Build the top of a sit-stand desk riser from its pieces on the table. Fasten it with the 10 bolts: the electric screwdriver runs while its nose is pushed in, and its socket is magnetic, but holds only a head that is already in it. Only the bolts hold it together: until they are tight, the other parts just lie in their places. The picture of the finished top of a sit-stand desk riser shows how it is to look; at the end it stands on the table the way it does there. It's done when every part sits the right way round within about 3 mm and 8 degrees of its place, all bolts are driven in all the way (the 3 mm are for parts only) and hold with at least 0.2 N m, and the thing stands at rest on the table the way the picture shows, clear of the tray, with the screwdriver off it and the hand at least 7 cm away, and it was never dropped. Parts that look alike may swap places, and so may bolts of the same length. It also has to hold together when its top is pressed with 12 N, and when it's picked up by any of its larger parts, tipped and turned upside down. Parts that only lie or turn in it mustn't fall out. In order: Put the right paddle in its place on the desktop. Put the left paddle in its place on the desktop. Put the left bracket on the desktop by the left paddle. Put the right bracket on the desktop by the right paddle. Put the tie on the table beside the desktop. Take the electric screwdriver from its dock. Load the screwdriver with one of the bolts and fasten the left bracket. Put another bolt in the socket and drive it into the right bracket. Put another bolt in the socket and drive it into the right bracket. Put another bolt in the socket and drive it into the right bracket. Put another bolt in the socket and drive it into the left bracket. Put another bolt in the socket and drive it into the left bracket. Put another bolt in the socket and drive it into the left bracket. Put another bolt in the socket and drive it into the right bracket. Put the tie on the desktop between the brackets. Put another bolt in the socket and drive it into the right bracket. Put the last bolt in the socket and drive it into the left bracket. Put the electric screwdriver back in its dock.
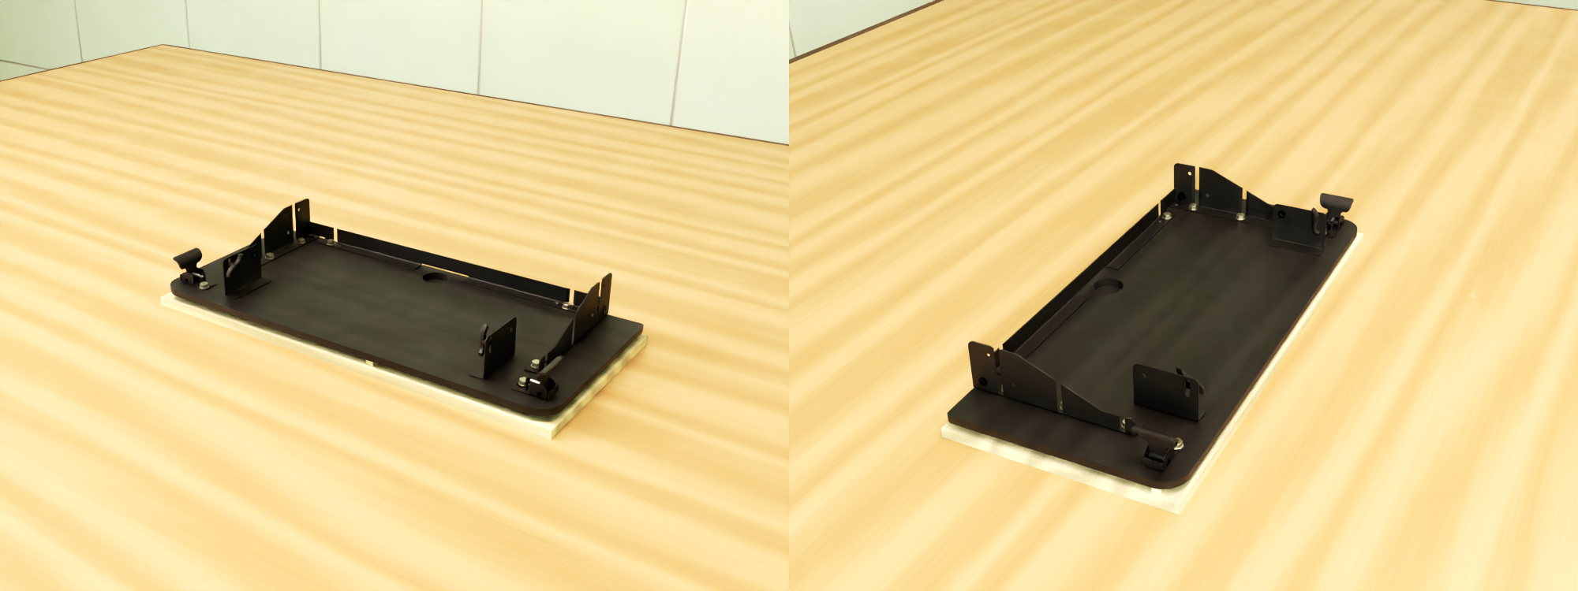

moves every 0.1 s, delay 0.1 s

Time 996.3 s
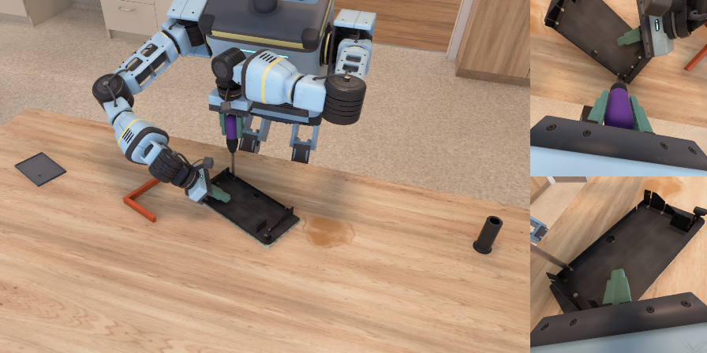C540 R477730496571568516522500402000e391674546 L479689520499600501404499529034e547638484

L500487499
L500493500
R499502501
R499498501
R497490501502502501500
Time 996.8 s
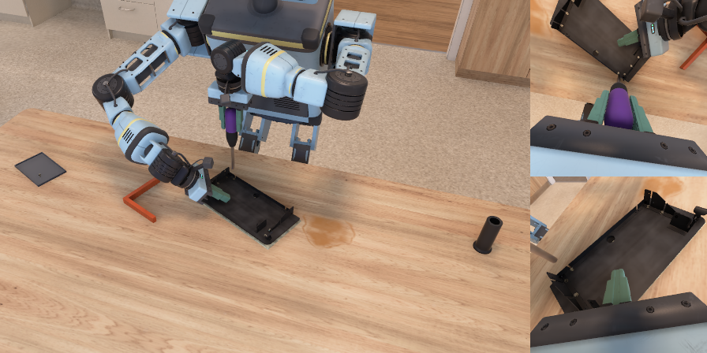C540 R476730496571568516522500402000e391674546 L479685520500600501404499529034e547635484

R491478502505505503500
R482472504509510505500 L501496503
R473472506514516507500 L502490509501500502500
R467476507517520509500 L501484506502500505500
R466479506519522510500 L496479490504500508500
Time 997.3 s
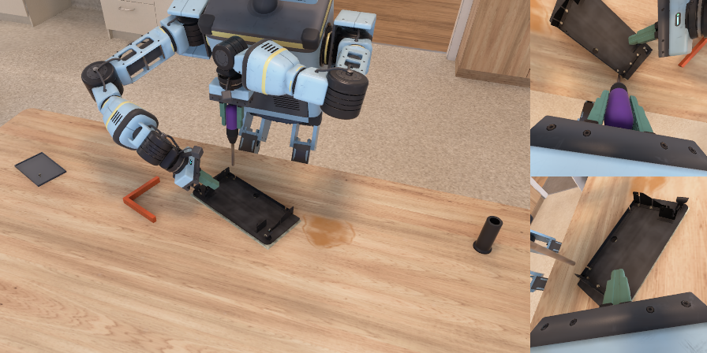C540 R467718498568572515502518402000e384666549 L480682522497600502404497529034e548634484

R466483506519523509500e483475514 L491481474505500509500
R465485505518524509500 L488488461505500508500
R463486506517524509500 L485494455504500507500
R463489506517523509500 L484498455502500506500e507506499
R464491506517524509514 L485500455501500504500
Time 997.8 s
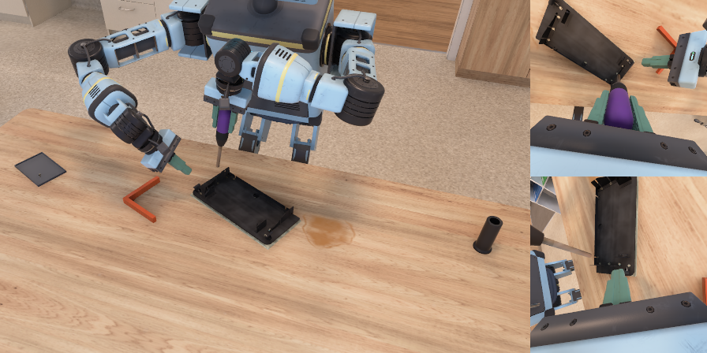C540 R447709502560579512455545423000e374653558 L474675504483598510406480528034e556637482

R466492507516525509506 L485503455502500503500
R466493508515525509500 L487505460501500503500
R465493507515525509497 L490503471500500503500
R465493506514526508500 L494502481
R465495506514526508500 L496501490
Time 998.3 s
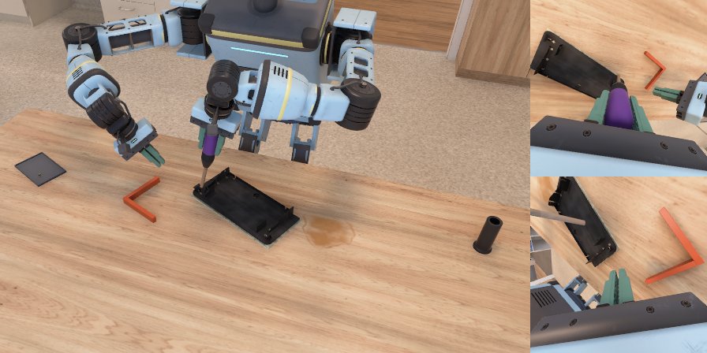C540 R428704505551585509420552469004e369645568 L467677484477597512407475528034e555640482

R464496507513526508504 L497500496
R463497506513527508500 L498500498
R463499506512527508500e495491514
R464500506511527508500 L500499499e501499500
R464499506511527508503e497495513
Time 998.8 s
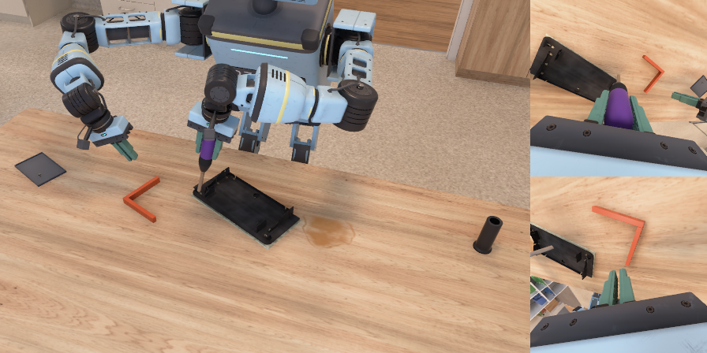C540 R408703509542590507412540525005e365641577 L466678482477597512407475528034e554641482

R464500506510528507500 L499497499500500501500
R464506508511528507500 L500502500
R465503506510528507500
R465503506509529507503
R465505506508529507500
